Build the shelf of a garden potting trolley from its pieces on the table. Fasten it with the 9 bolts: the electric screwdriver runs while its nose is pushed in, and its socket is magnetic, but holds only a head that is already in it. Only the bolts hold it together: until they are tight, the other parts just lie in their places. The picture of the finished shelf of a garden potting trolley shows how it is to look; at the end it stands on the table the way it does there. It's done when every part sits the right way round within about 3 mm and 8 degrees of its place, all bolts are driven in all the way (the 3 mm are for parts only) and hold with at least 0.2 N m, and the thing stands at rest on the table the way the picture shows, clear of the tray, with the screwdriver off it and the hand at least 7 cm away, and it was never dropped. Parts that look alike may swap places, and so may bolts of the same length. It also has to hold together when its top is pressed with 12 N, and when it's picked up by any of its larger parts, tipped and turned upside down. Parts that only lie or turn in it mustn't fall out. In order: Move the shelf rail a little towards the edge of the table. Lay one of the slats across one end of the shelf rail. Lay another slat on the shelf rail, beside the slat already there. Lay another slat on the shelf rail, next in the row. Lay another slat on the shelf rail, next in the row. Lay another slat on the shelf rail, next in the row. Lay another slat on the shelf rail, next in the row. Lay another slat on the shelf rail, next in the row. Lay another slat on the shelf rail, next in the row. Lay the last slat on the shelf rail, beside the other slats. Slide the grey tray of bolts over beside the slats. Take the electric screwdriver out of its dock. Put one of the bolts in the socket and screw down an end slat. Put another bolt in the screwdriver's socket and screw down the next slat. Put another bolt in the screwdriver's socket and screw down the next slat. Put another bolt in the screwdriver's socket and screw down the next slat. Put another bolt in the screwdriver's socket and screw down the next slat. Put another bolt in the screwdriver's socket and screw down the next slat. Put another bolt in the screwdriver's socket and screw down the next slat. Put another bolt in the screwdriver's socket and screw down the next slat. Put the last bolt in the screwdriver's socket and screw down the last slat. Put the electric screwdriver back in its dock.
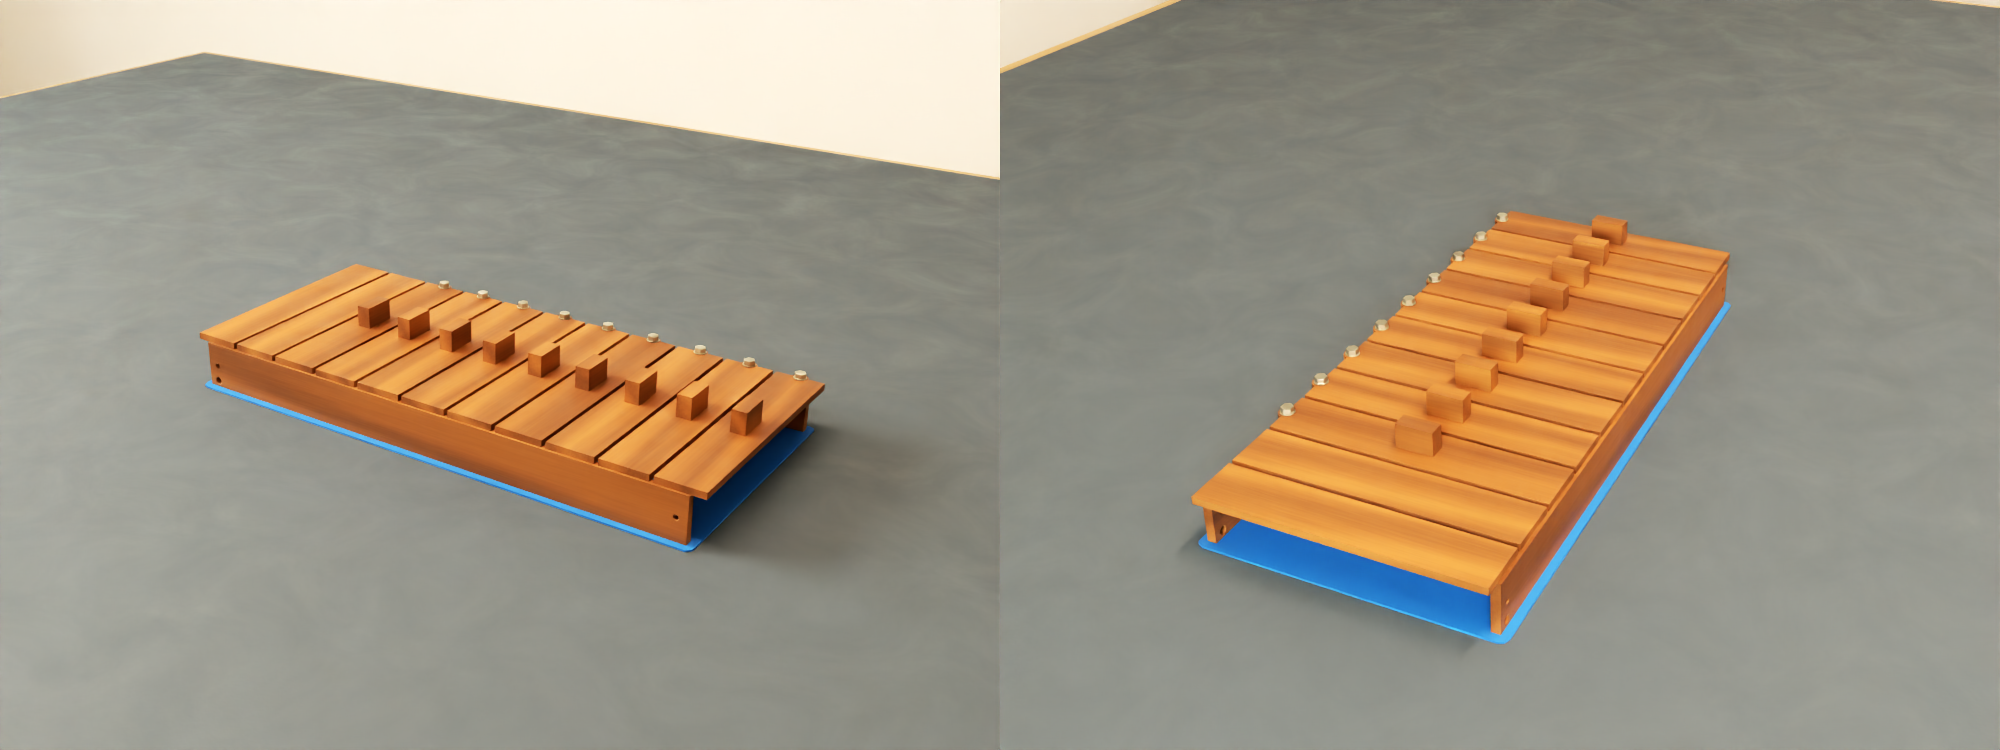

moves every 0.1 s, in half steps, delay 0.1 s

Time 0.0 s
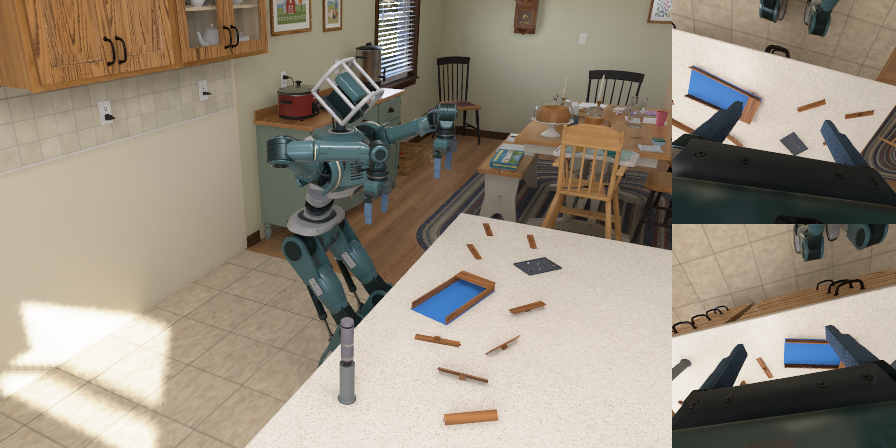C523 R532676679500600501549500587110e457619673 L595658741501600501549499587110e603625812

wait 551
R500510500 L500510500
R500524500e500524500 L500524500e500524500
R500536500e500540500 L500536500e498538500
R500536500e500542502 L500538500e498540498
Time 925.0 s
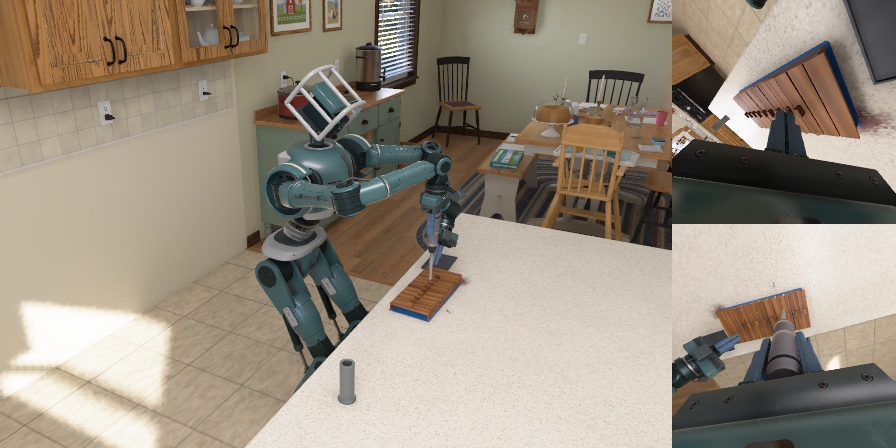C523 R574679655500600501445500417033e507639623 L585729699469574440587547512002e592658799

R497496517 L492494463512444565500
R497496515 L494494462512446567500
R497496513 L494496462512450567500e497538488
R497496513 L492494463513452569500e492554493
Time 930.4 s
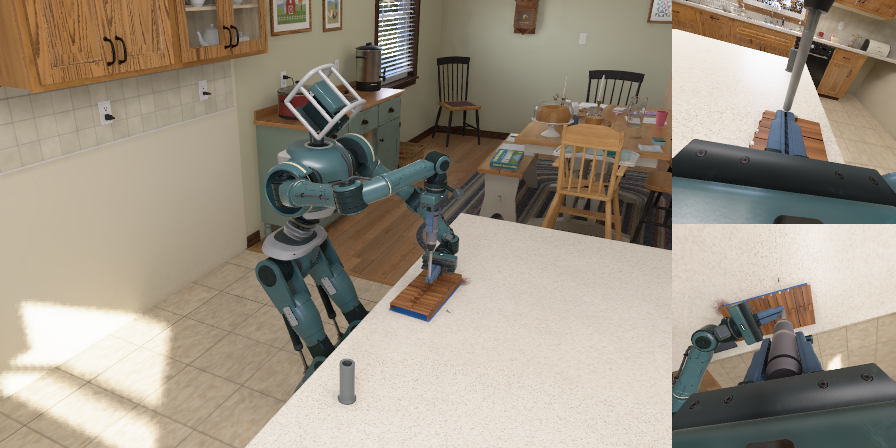C523 R574680659500600501445500417033e509639624 L574724660453519414412501548002e580699778

R498498500
hold
R500500498500500500500
hold
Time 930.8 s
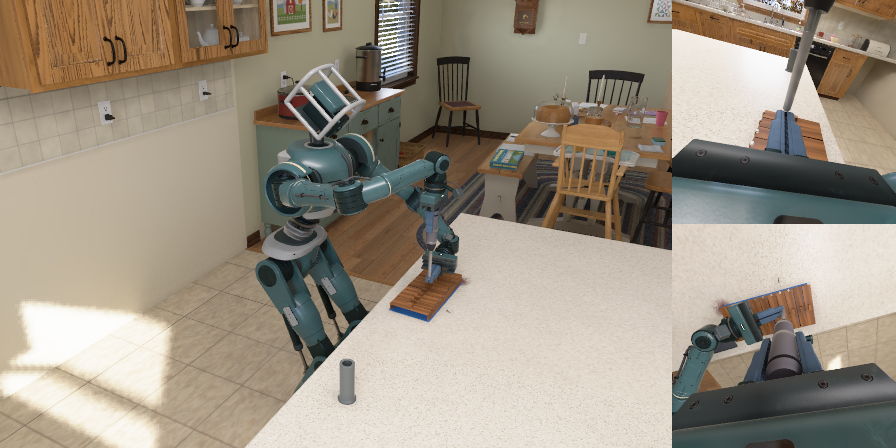C523 R574679659500600501445500417033e509639624 L574724660453519414412501548002e580699778

R502500500
hold
R500500502
R500500502500530500500
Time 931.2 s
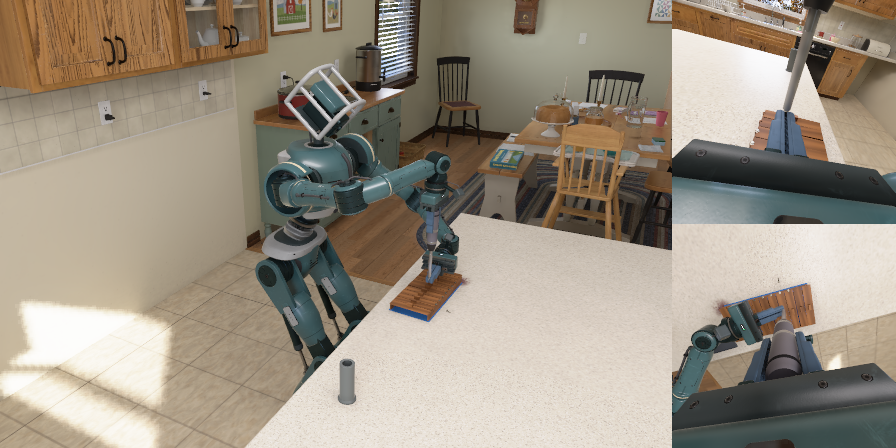C523 R574680659500600501445500417033e509639624 L574724660453520414412501548002e580699778

R500502502500572500500
R500500502500598500500
R500498500500606500500
R500500500500608500500
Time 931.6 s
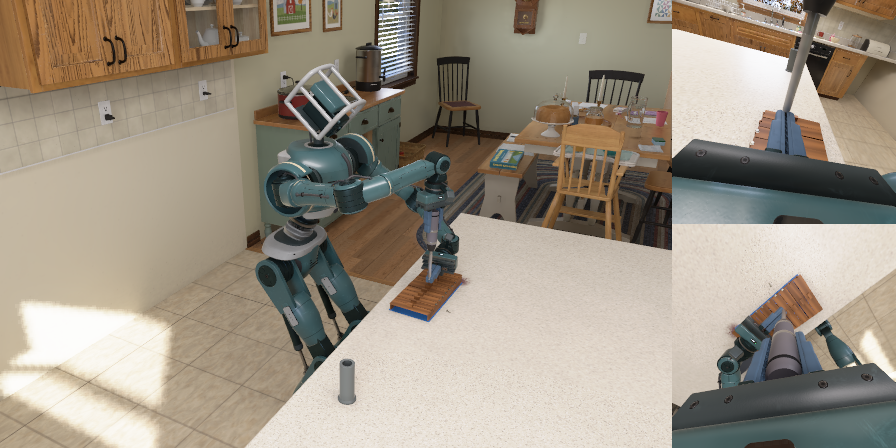C523 R574680660500600500411500455033e509638624 L574724660453519414412501548002e580699778

R500500500500604500500
R498500500498582500500
R500500500498548500500
R500500500500520500500
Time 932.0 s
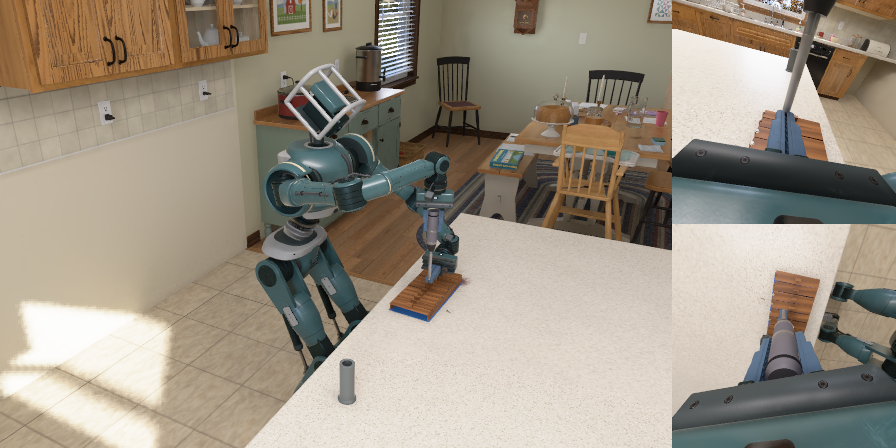C523 R574680660500600500402500518033e509636624 L574724660453519414412501548001e580699778

hold
hold
hold
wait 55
L500500500500500500514
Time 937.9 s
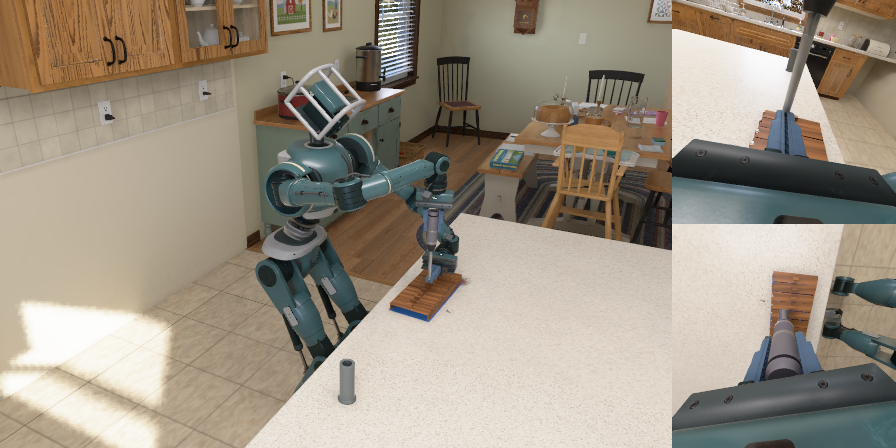C523 R574680660500600501403500523033e509636624 L574724660453520414412501548002e580699778

L500500500500500500510
hold
hold
R498496498 L501500504
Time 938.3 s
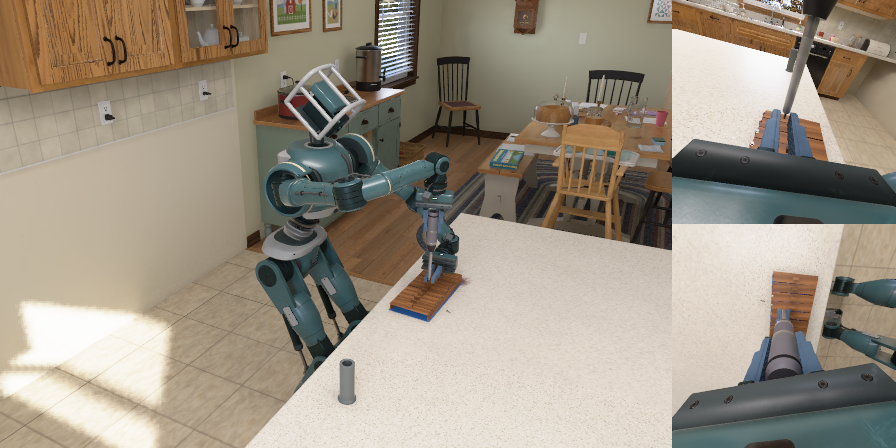C523 R574680660500600501403499523033e509636624 L574724660453520414412501548012e580698778

R497496495 L503500505
R496496491 L506498511499500496500
R493498485500496498500 L508496519497502488500
R492500481500484498500 L506496519493504475500
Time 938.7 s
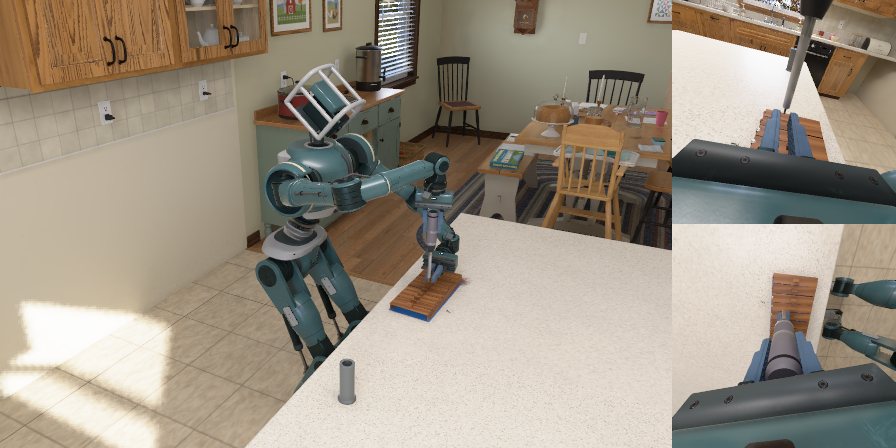C523 R573680659500600501403500523033e508636624 L575724662453520414412503548012e580698779

R495506478500470500500 L503498512489506457500
R500510480498460500500 L498502502488508445500
R500514482498456500500 L498504498487510441500
R501514485500456500500 L493504497487512439500
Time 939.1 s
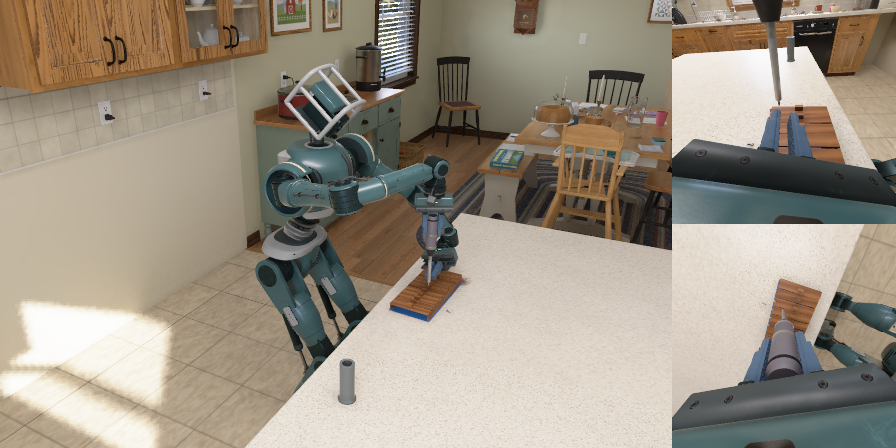C523 R573682654500600500400500500033e506638622 L575724664457529414421533551012e582696783

R501514485500458500500 L491506496487516437500
R503512485500458500500 L491504494488518433504
R501512485500456500500 L490504492487520429500
R501512487500456500500 L491506494489522429500e518466490
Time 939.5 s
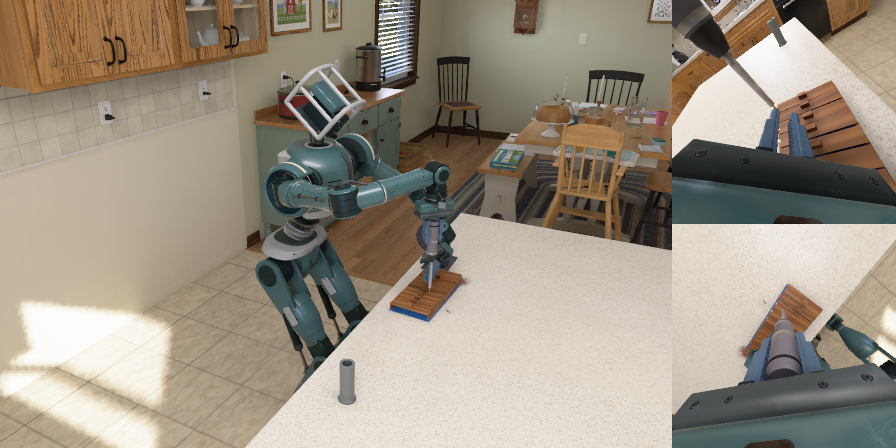C523 R573685651500600500405500469033e505640621 L574725663464540416452569554016e584693783

R501512485500456500500 L491506494491524430497
R503512485500458500500 L491504494491526430500
R503514485500458500500 L491504494494528432500
R503514487500456500500 L491504494494530432500
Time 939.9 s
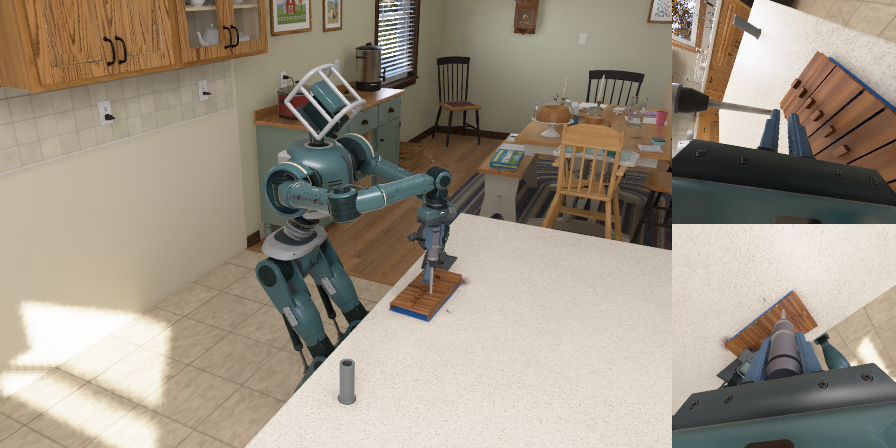C523 R574688648500600500419500441033e505643620 L572726661472551419502585553013e587686780

R501514487500456500500 L491504496496532431500e513460477
R501516487500462500500 L493504495498532433500
R500520490500470500500 L493502495500534433505
R501520494500480500500 L493504495500536434500
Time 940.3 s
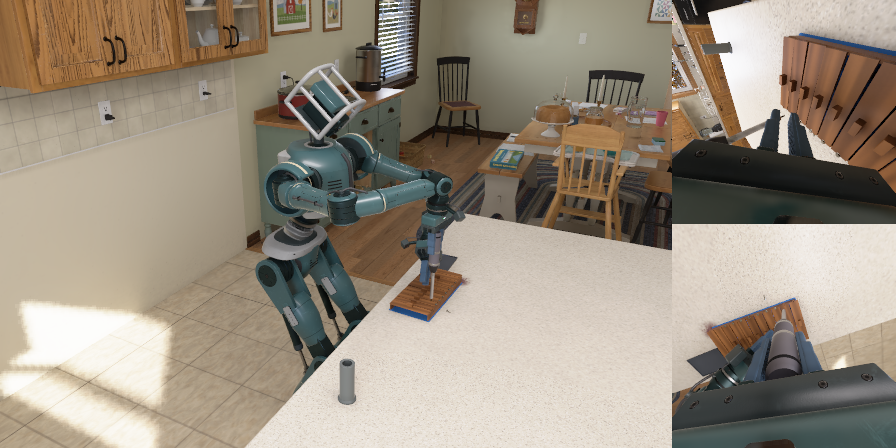C523 R574692645500600500440500420033e504645619 L571726660482561423554572545013e590679776

R500514498 L493504495502538434500
R500506500 L491504494505538436497
L491502494505540438500e502460463
L493502495507542439500
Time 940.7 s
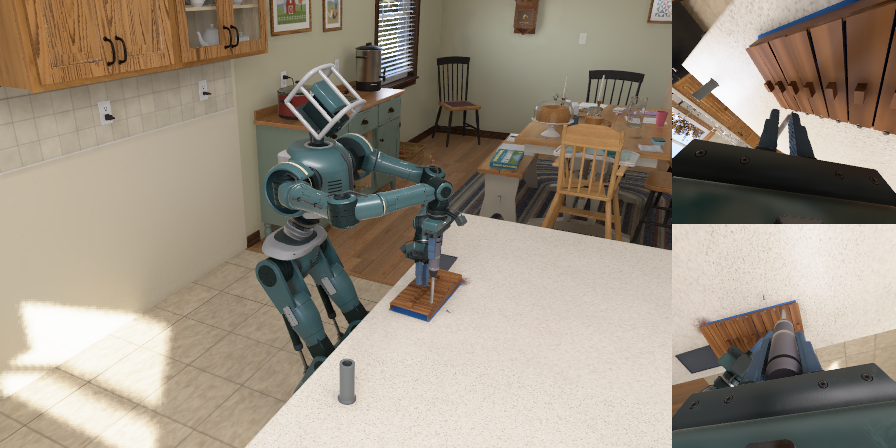C523 R574695645500600500445500417033e504647619 L569727659492569428590536525015e591673770

L493504495509542439500
L491504496511544438500
L493502495512544440500
L495502495514544442504e490446451
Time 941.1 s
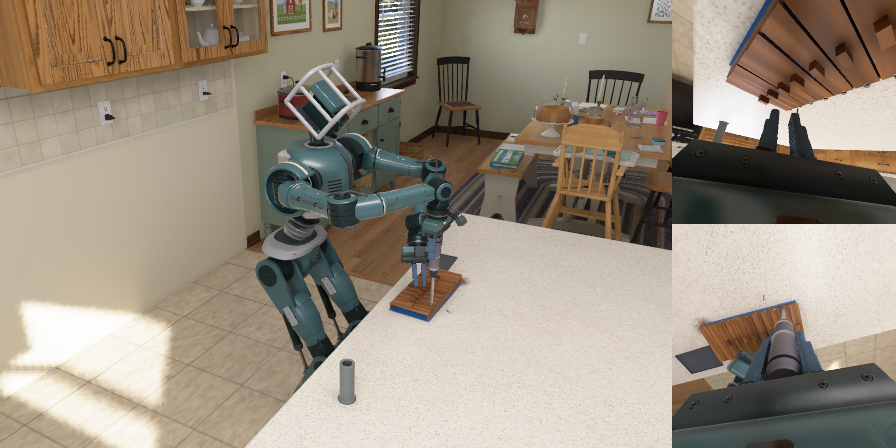C523 R574695645500600500445500417033e504647619 L567727657503576435600491495015e591664761

R500498500e498496500 L493502495517546443500
L491502496519548445500
L493498495519548447497
L493504497523548446500
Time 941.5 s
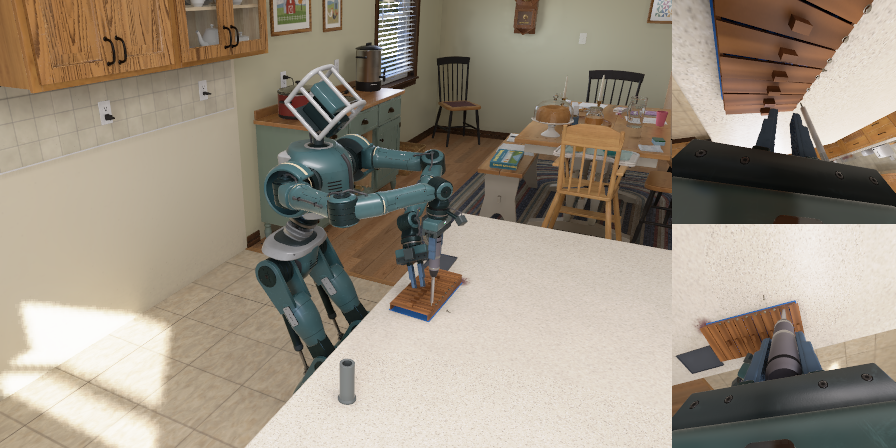C523 R574695644500600500445500417033e504646619 L566728656514580441581456460019e588653751

L493500495524548448500
L491500496526548449500
L491502496528548449500
L493502495528550451500e459472453
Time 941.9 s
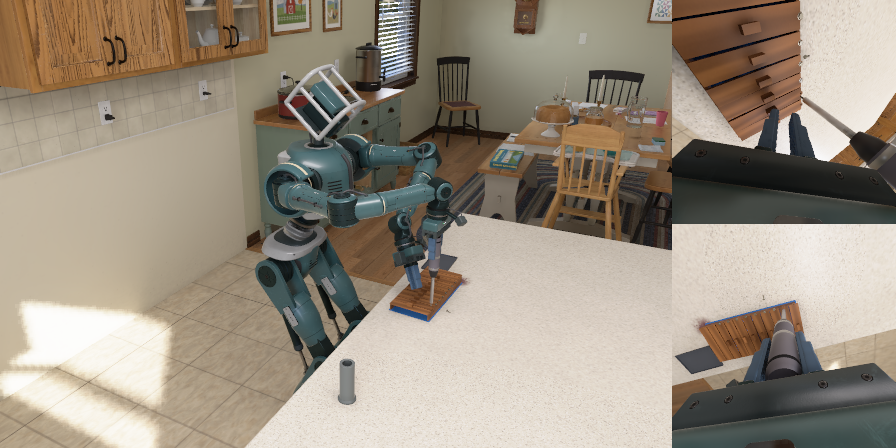C523 R574695644500600500445500417033e504646619 L564728655525583450541444428016e581643740

L493500495531550454504e474498467
L493500497532546456500e482512475
L491502498530544461500e486524481
L493502495529542465500e488524482
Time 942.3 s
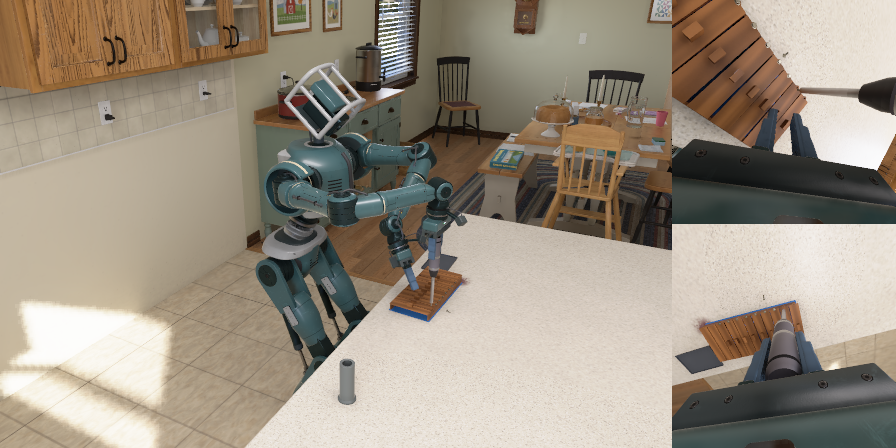C523 R574695645500600500445500417033e504645619 L562729654536583458496456410020e574641732

L495502495530540467500e490528484
L495502495532540467500e488532482
L495508495532540467500e486536483
L498512492529534471503e489540486
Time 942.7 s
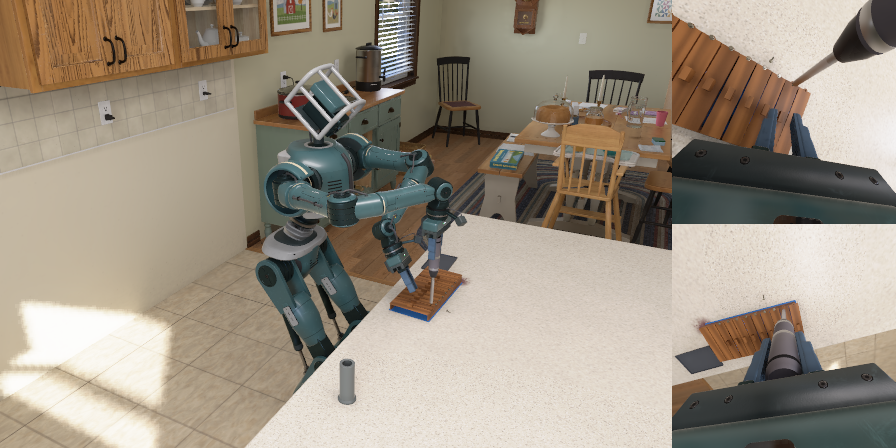C523 R574695645500600500445500417033e504646619 L561729653544583465461483410020e572647728

L504522491521524481500e494544491
L507526492510514490500
L509522494503506495495
L505512497
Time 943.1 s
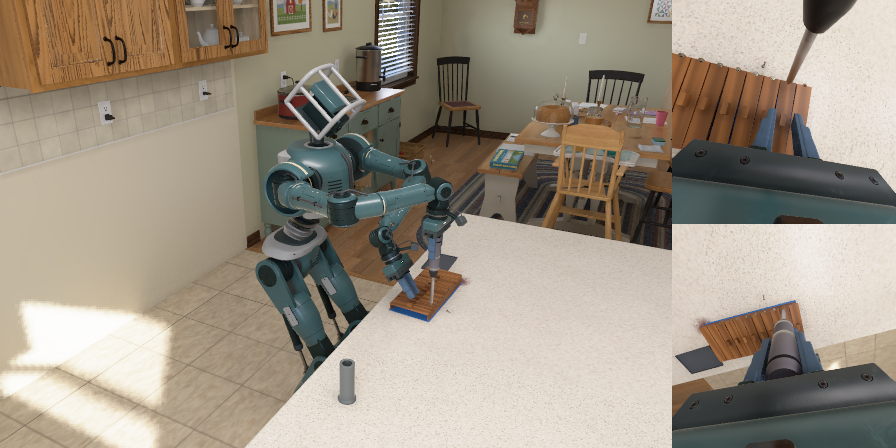C523 R574695645500600500445500417033e504646619 L562734652549581468446500416023e570654726

hold
L500500500
hold
hold
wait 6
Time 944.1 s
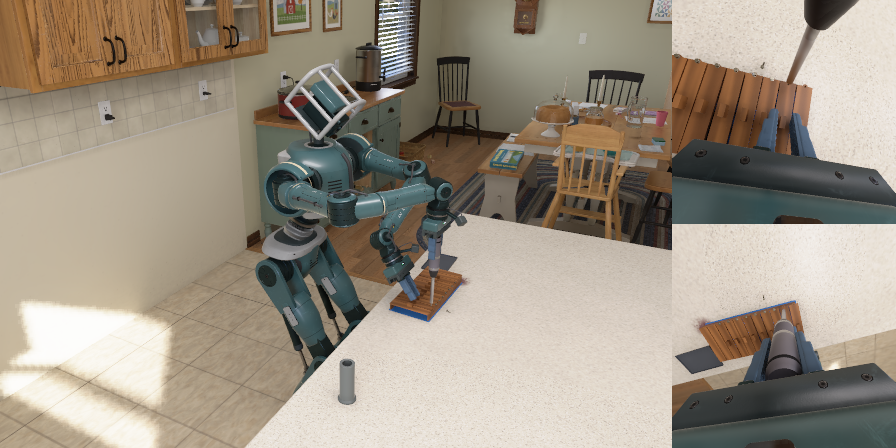C523 R574695644500600500445500417033e504646619 L562735651549581468446500416018e570655726

hold
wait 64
R502500498
R505502497 L500502502
R505502495 L500504502
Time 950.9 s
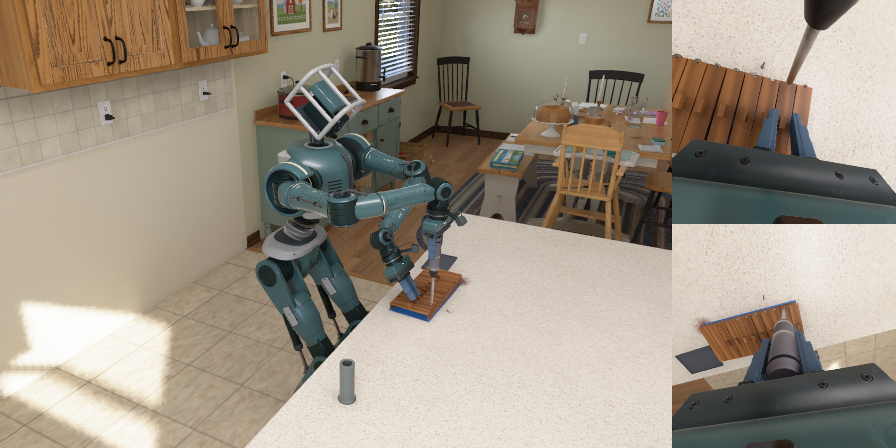C523 R574695644500600500445500417033e504646619 L562735651549581468446500416018e570655726

R505502497 L500508502
L500508500e502518502
R502502500e500504500 L500510500
R500502500 L500508500e503524505
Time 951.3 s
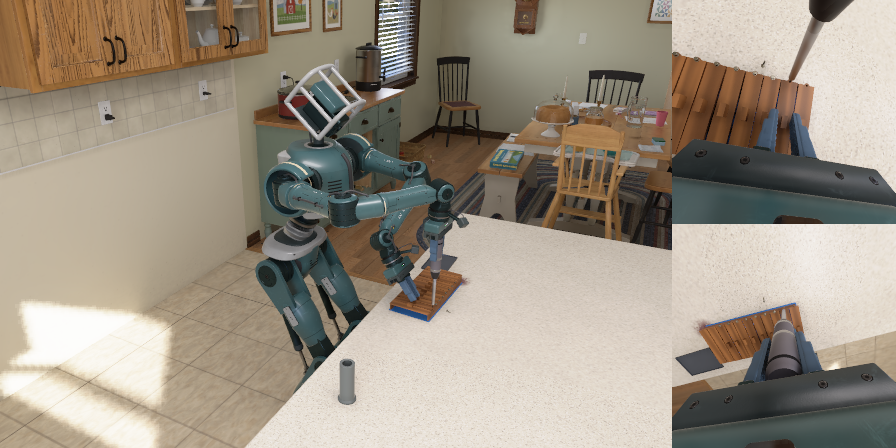C523 R575696644500600500445500417033e505647619 L562736652549581468446500416018e570657726

R500500500 L500506498
R498506500 Le503522503
R500504500 L502504500
hold
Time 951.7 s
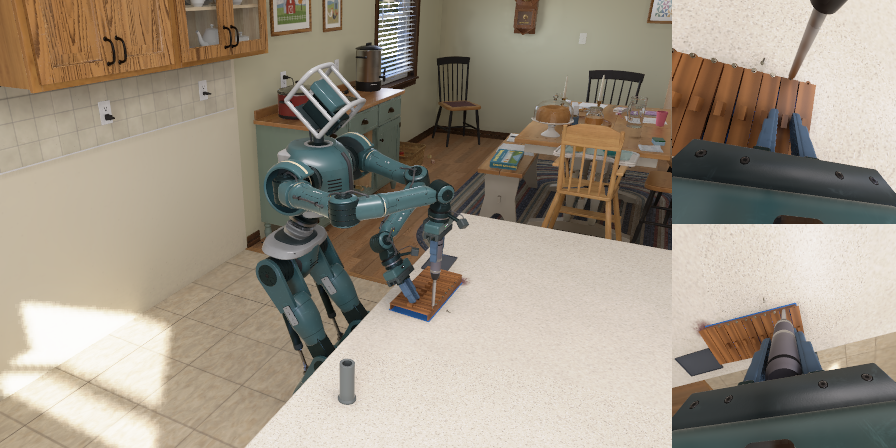C523 R575697644500600500445500417033e505647619 L562738651549581468446500416018e570661727

L500498500
hold
hold
hold
hold
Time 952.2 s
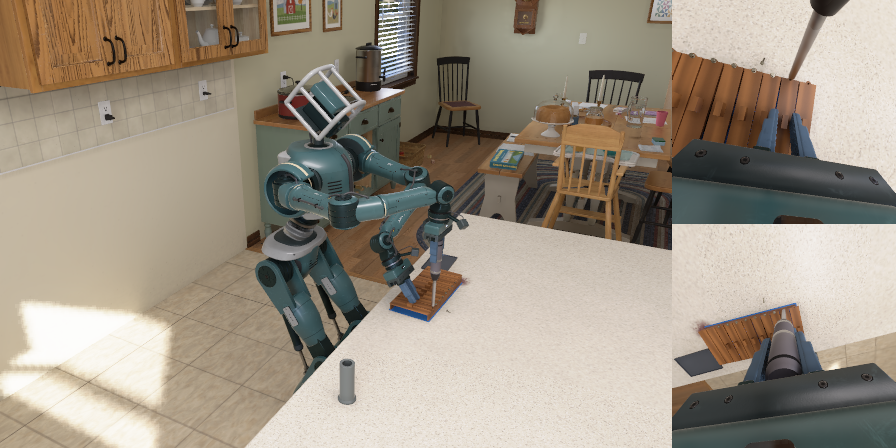C523 R575697644500600500445500417033e505648619 L562738651549581468446500416018e571661727

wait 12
R500500498
R498502498
R498502498
R500502500
R500502500
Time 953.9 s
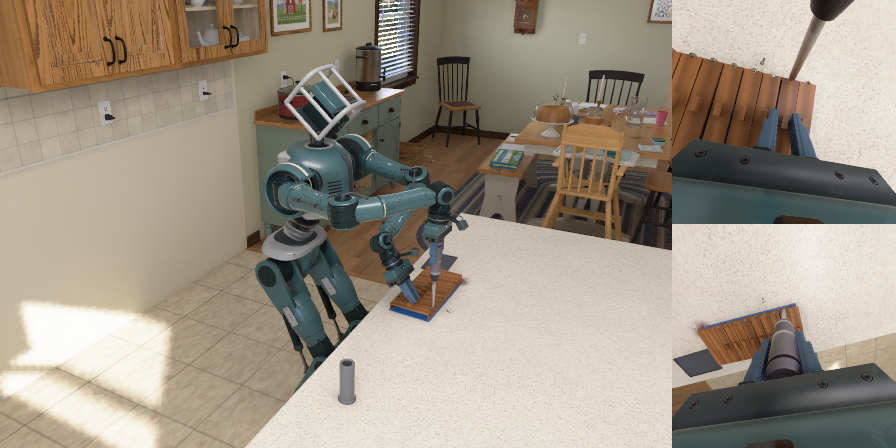C523 R575698643500600500445500417033e504648619 L562738651549581468446500416018e571661727

R500502502
hold
hold
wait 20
R498502500 L500500500500500500482
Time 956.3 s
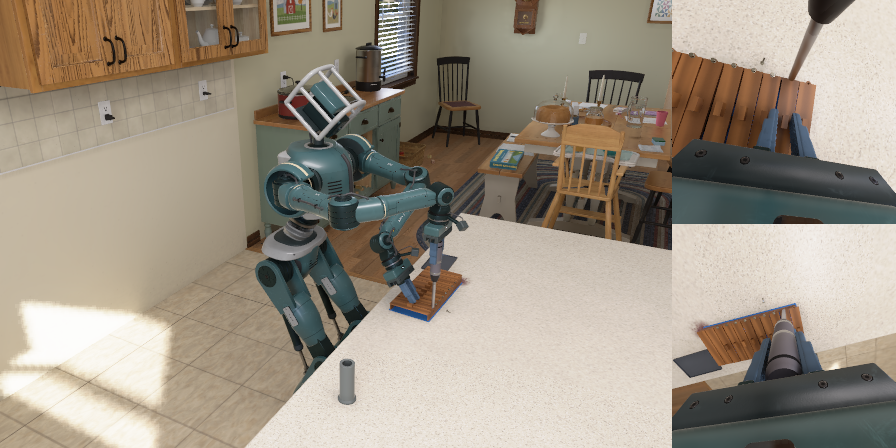C523 R575699643500600500445500417033e505648619 L562738651549581468446500416018e571661727

R498504500
R500506500
R500508500
L500504500
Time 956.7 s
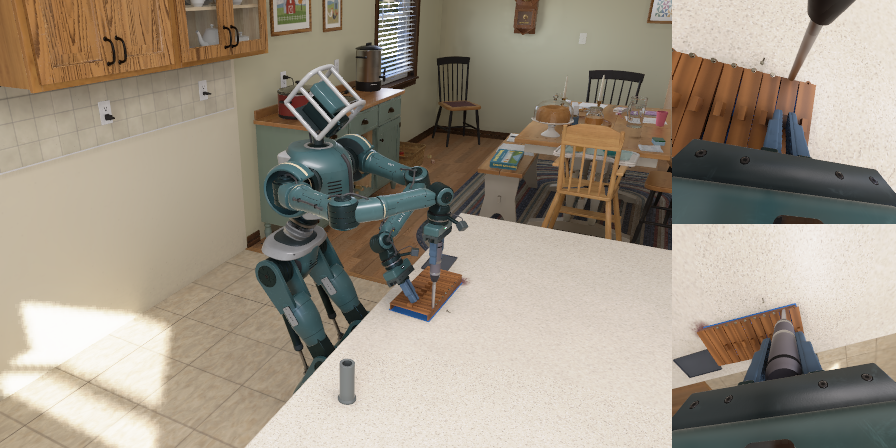C523 R575699643500600500445500417033e504648619 L562738651549581468446500416007e571661727

L500508500
R500508498 L500510500
L500512500
hold
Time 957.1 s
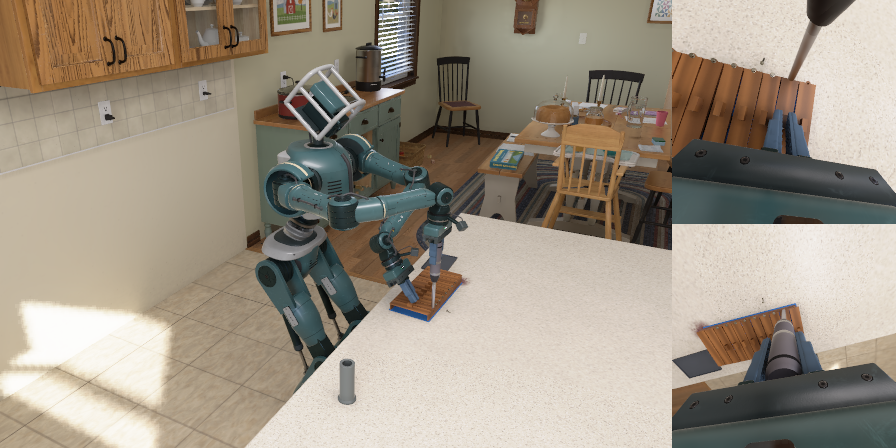C523 R575699644500600500445500417033e504648619 L562738651549581468446500416007e571661727

R500508500
R500510500 L500510500
hold
R500512498
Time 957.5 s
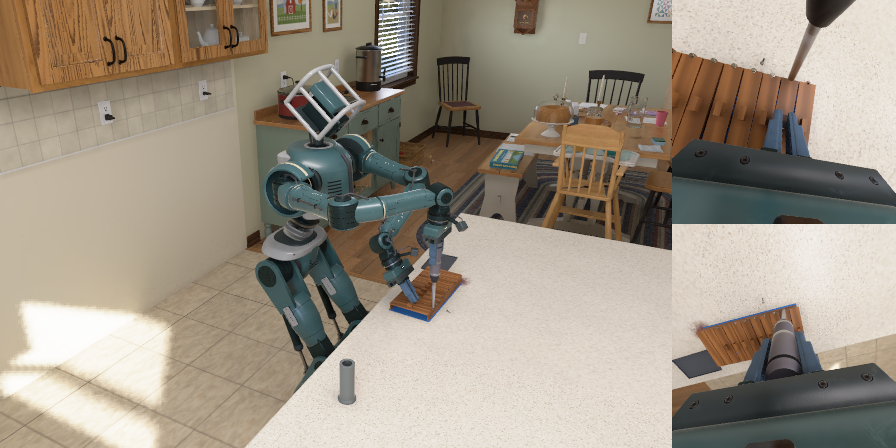C523 R575699644500600500445500417033e504649619 L562738651550581468446500416007e570662727

hold
hold
L500512500
hold
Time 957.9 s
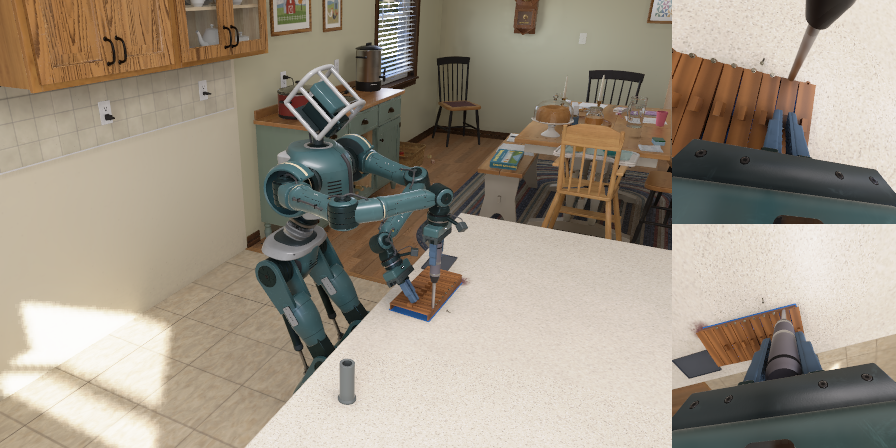C523 R575700644500600500445500417033e504649619 L562738651550581468446500416007e570662727

hold
L500510502
hold
hold
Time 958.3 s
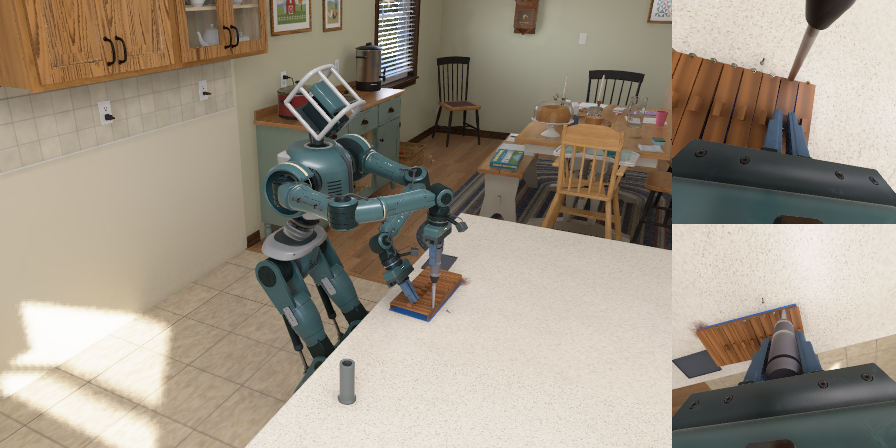C523 R575700643500600500445500417033e504649619 L562738651550580467446499416007e571662727

L500512500
hold
hold
L500510502
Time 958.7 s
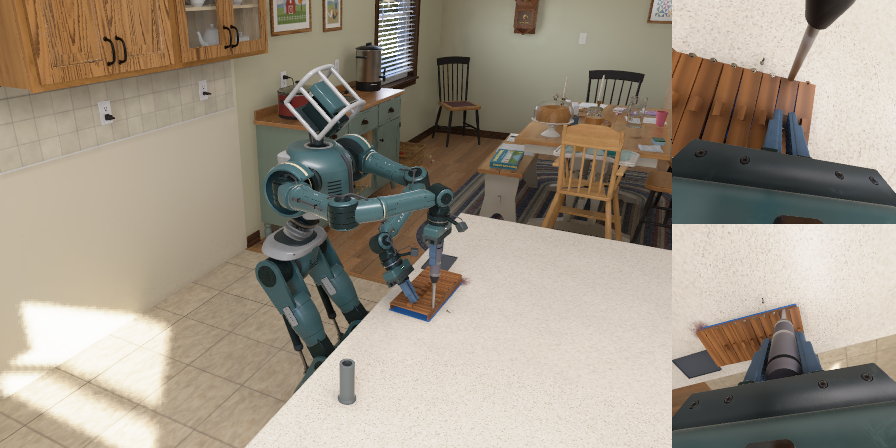C523 R575700644500600500445500417033e504649619 L562738651550581468446500416007e570662727

R500510500
hold
hold
L500512502
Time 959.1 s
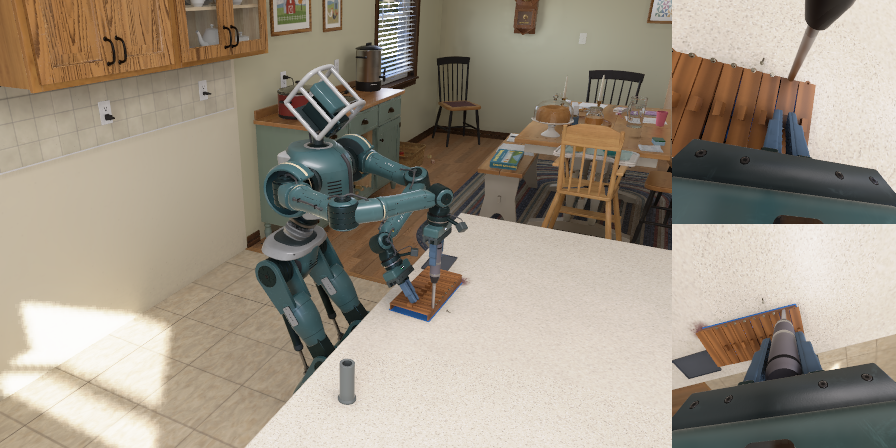C523 R575700644500600500445500417033e504649619 L562738651550581467446499416007e571662727

hold
hold
hold
hold
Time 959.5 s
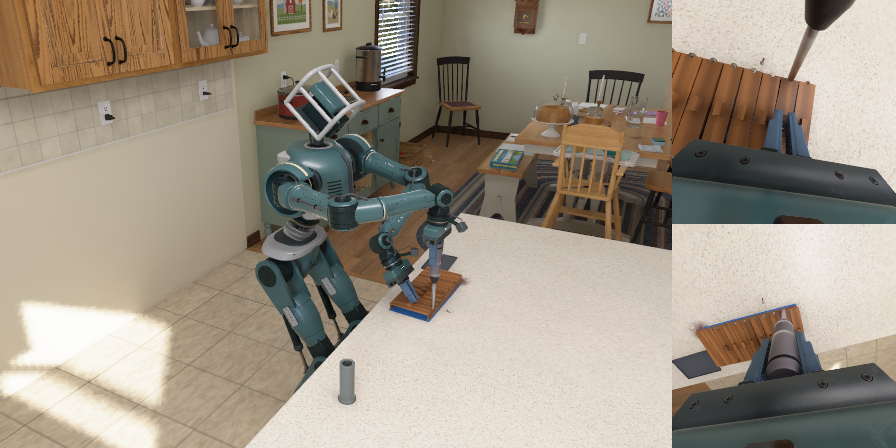C523 R575700644500600500445500417033e504649619 L562738651550580467446499416007e571662727

R500510498
hold
hold
hold
